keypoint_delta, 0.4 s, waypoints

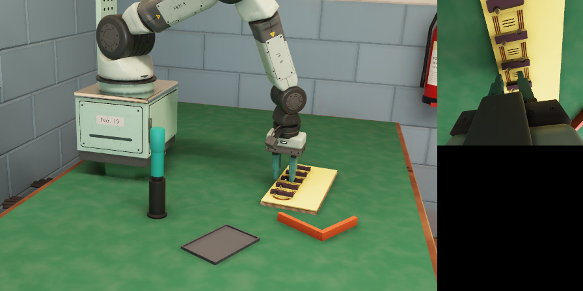R 197 511 1358, 5 99 13, 93 0 -36, 32. Camera 552, 1 31 95, 100 -4 0

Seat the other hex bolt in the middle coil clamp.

R510495521500502459474501469
